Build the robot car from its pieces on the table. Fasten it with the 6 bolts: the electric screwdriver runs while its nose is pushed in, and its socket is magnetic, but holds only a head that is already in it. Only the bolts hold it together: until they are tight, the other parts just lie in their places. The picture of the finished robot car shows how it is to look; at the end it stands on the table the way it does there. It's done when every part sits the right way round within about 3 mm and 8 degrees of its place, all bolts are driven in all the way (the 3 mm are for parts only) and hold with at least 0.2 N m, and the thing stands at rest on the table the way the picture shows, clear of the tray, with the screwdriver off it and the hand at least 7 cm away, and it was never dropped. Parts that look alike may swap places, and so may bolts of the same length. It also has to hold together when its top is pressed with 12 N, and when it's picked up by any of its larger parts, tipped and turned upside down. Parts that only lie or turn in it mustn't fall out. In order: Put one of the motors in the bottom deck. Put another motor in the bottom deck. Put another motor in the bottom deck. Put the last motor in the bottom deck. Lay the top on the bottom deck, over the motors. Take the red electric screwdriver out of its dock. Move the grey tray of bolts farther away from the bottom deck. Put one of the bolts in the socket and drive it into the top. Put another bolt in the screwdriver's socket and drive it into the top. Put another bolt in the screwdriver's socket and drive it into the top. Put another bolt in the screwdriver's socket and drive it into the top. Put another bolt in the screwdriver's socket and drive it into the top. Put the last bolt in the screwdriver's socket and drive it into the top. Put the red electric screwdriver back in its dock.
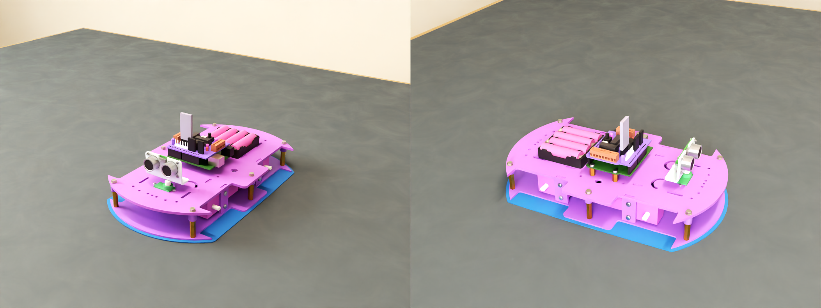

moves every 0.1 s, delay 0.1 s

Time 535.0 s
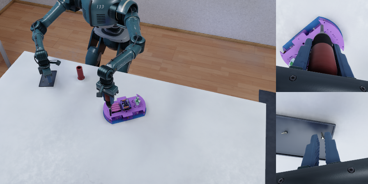C548 R357835582505600504543502410012e337784655 L463794507503600500416503554036e501749571

hold
hold
hold
R500500500
hold
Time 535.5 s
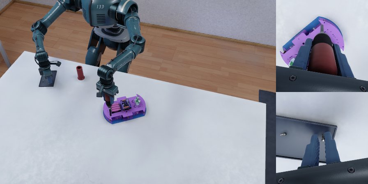C548 R357836582505600504543502410012e337784655 L463794507503600500416503554036e501749571

hold
hold
hold
hold
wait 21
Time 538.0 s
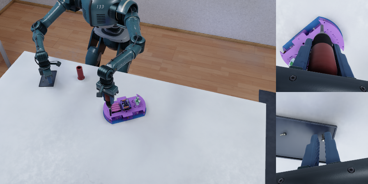C548 R357836582505600504543502410012e337784655 L463794507503600500416503554036e501749571

hold
hold
hold
hold
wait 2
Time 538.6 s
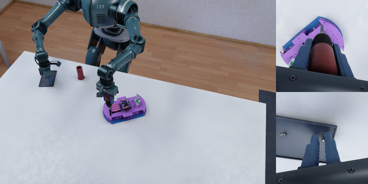C548 R357836582505600504543502410012e337784655 L463794507503600500416503554036e501749571

hold
R500500500500502500503
R501502500500509500500
R502504500500515500497
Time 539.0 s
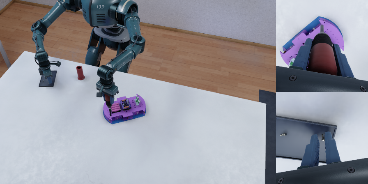C548 R357836582505600504541502409015e337784655 L463794507503600500416503554036e501749571

R502506500500515500500
R502507501500511500500
R501507501500506500500
R500507500
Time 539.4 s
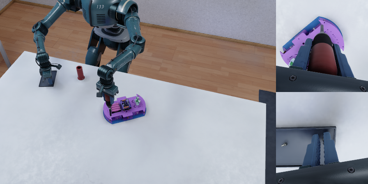C548 R358839583506600503523502403008e338787655 L463794507503600500416503554036e501749571

R500506500
R500505500
R500504500
hold
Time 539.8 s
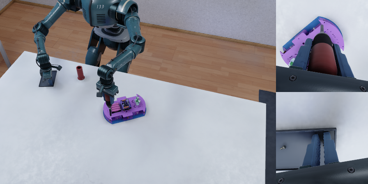C548 R358841583505600503522502403008e339787655 L463793507503600499416503554036e501749571

R500503500
R500502500
hold
R500501500500500500491
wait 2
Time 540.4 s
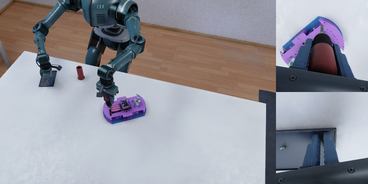C548 R358841583505600503522502403008e339787655 L463794507503600500416503554036e501749571

hold
hold
hold
hold
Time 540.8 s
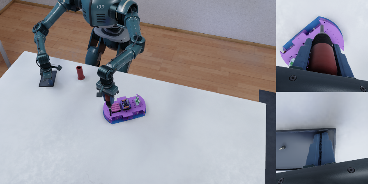C548 R358841582505600503522502403001e339787655 L463794507503600500416503554036e501749571

hold
hold
Re505508503
hold
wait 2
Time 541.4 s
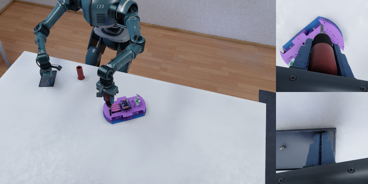C548 R358841582505600503522502403001e340789655 L463794507503600500416503554036e501749571

hold
hold
hold
hold
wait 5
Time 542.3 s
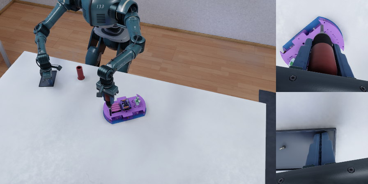C548 R358841582505600503522502403001e340789655 L463794507503600500416503554036e501749571

hold
hold
hold
hold
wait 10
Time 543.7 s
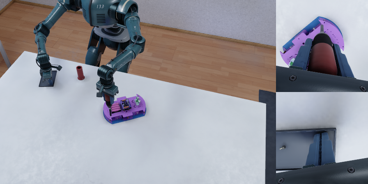C548 R358841582505600503522502403001e340789655 L463794507503600500416503554036e501749571

L501499498
L501500496
hold
hold
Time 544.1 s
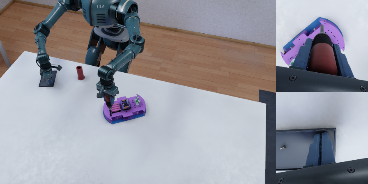C548 R358841582505600503522502403001e340789655 L463794506503600500416503555036e500749570

hold
hold
hold
hold
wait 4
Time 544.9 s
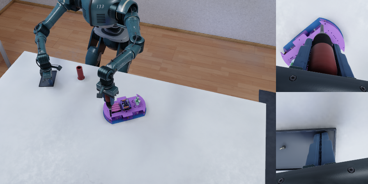C548 R358841582505600503522502403001e340789655 L463794506503600500416503554036e500749570

hold
hold
hold
hold
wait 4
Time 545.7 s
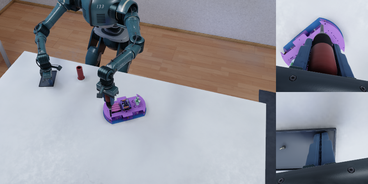C548 R358841582505600503522502403001e340789655 L463794506503600500416503554036e500749570

hold
hold
hold
hold
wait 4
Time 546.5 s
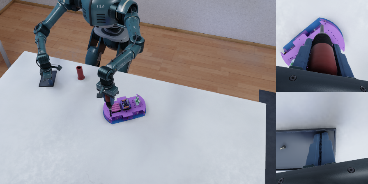C548 R358841582505600503522502403001e340789655 L463794506503600500416503554036e500749570

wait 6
L496501501
L493503501
L493506501
L496506501
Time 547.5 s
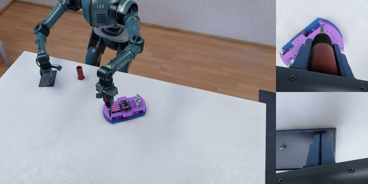C548 R358841582505600503522502403001e340789655 L462795506503600500416503554036e500749570

L498504501
hold
hold
hold
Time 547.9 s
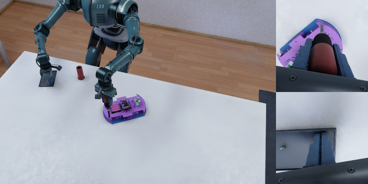C548 R358841582505600503522502403001e340789655 L461797507503600500416503555036e499750570

L501499500
L501500500
L500501501
L499501501
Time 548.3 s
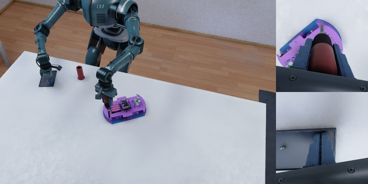C548 R358841582505600503522502403001e340789655 L461797507503600500416503554036e500750570

L499501500
L499501499
L499501499
L500501499
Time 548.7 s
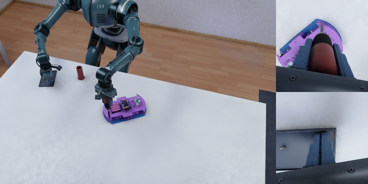C548 R358841582505600503522502403001e340789655 L461798506504600500416503554036e499751570

hold
L501501500
hold
L500500501
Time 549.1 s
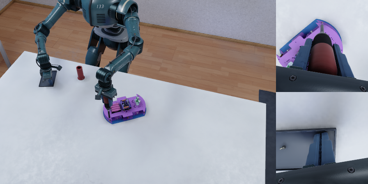C548 R358841582505600503522502403001e340789655 L461798506503600500416503555036e499751570

hold
hold
L500501500
hold
L500500500
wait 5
Le488539501
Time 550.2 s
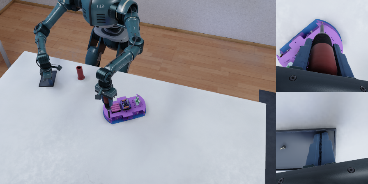C548 R358841582505600503522502403001e340789655 L461798507503600499416503554036e499751570

Re499500501
Le492526501
L502501499
L500504500
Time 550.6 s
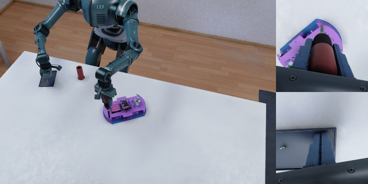C548 R357841582505600503522502403001e340789655 L461798507504600500416503555036e497760570

L499506500
L500507500
L500506500
hold
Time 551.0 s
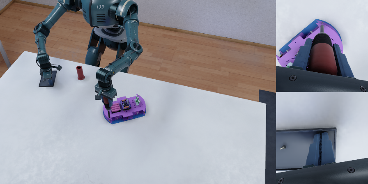C548 R358841583505600503522502403001e340789655 L461798507504600499416503554036e496761570

hold
L499505500
hold
L499506500
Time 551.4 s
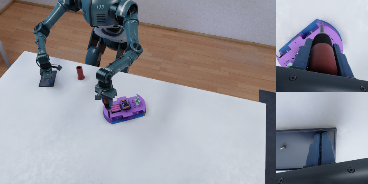C548 R358841583505600503522502403001e340789655 L461799507504600499416503554036e496761570

hold
L500505500
hold
L500505500
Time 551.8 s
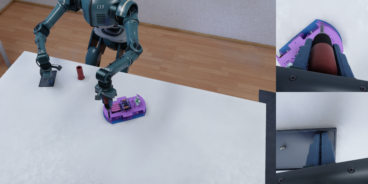C548 R358841583505600503522502403001e340789655 L461799507504600499416504554036e496761570

L500506500
hold
hold
hold
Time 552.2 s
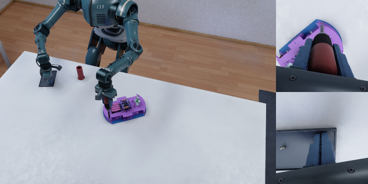C548 R358841583505600503522502403001e340789655 L461799507504600499416504554036e497762570

hold
hold
L500506500
hold
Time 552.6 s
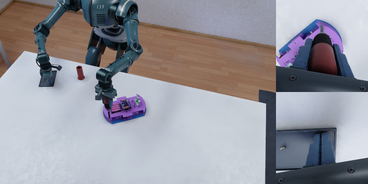C548 R358841583505600503522502403001e340789655 L461799507504600499416504554036e497762570

hold
hold
hold
hold
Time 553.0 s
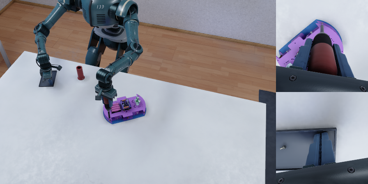C548 R358841583505600503522502403001e340789655 L461799507503600499416504554036e497762571

hold
L499506500
hold
hold
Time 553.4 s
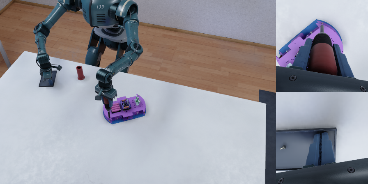C548 R358841583505600503522502403001e340789655 L461800507503600499416503554036e497762571

hold
hold
hold
hold
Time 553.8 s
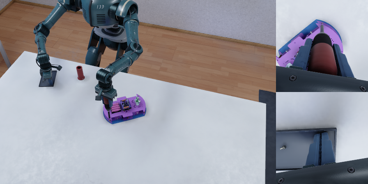C548 R358841583505600503522502403001e340789655 L461800507504600499416504554036e497762571

hold
Le482526504
hold
L500507500
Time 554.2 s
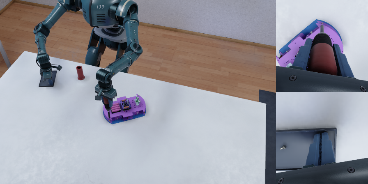C548 R358841583505600503522502403001e340789655 L461799507504600499416504555036e495764571

hold
hold
hold
hold
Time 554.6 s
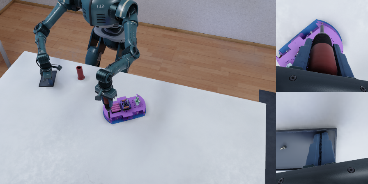C548 R358841583505600503522502403001e340789655 L461800507504600499416504554036e492768571

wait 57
R500495500499499500500
R500484500
R503478498496495501500
R509482494489487502500
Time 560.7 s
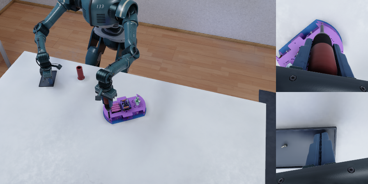C548 R358838583505600502523501403001e339788656 L461800507504600499416504554036e492768571

R514488491484481503500
R515492490481478503500
R517494490480477503500 L499502499
R518495490479476504500 L499496499
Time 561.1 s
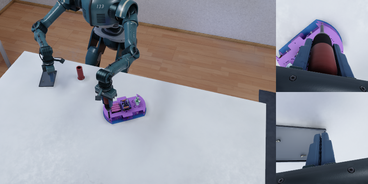C548 R363831579503598479550480416001e334789662 L461800507504600499416503554036e492767571

R519495490479476504500 L499490499
R519494490479476503500 L499485500
R518493491479476503500 L496476505
R518493492479476504500 L488473513
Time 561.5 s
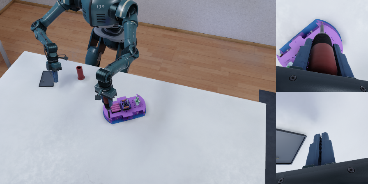C548 R371829574508589455574464443001e332791668 L461797506503600500416503554036e491766571

R519493493480476504500 L479475522e504497500
R519493493480476503500 L470480530e509494500
R519493493479477503500 L466485535e510492499
R519492493479477503500e496498509 L464488537e505491499
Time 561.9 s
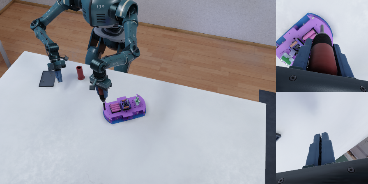C548 R379825571523574436589458484001e329792674 L453787515504600499416504554036e493764571

R521492494479476503500 L463489538e499491499
R520491495479476504500 L463487537e495489499
R517494497482479503500e490474490 L469490532e492492499
R511494497488486502500e491469487 L479492521
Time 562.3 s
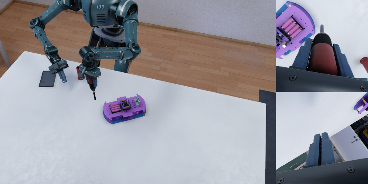C548 R388822569544555428589465527001e327790676 L438782530504600499416504554036e493760570

R508497499493491501500e493470486 L487496512
R508499500495493501500e494468483 L491497508e497496499
R508497498494494501500e497458475 L491495509
R508498499495495501500e503445467 L491495509
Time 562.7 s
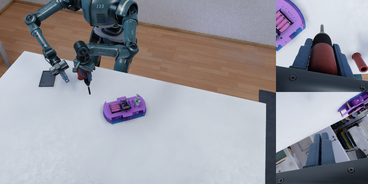C548 R392820568554546430584471546001e324777669 L431780537503600499416503554036e491758570

R502498499495495501500e508446469 L491496509
R500498500495494502500 L491496509e498494500
R505499500493491502500 L486495514e497489499
R513496498487485503500e511495485 L475490525500500501500e492481499
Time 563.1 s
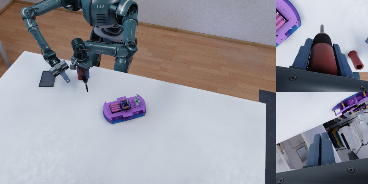C548 R394819567560540431580478556001e326757657 L427779542503600499416503554036e489756570

R517494499483480503500e513502485 L467488534e486476500
R516493500484480503500e511506488 L464487537e482470501
R513498501488485502500 L466490535e481471503
R509498499491490501500e505509495 L469490533501500500500e480473505
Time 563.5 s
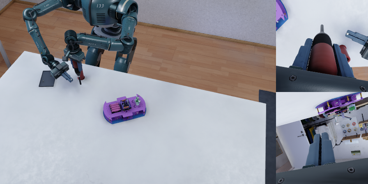C548 R401817567575529441563496578001e331759651 L413775556503600499416503554036e482745570

R505498499495494501500 L474493529e482479505
L480502521
L487509512
L495512505
